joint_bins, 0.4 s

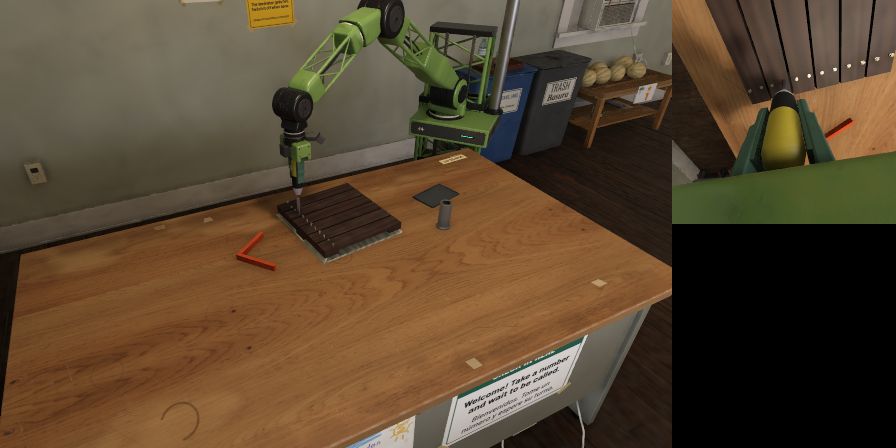R joints 12 52 66 0 63 19, 1038 -211 170, 0 0 -100, 51 86 0, 33. Torso joints 569. Base. Camera 2145 478 876, -74 -37 -56, -44 90 -1

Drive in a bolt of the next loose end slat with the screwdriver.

128 128 128 128 128 128 1 128 128 128 128
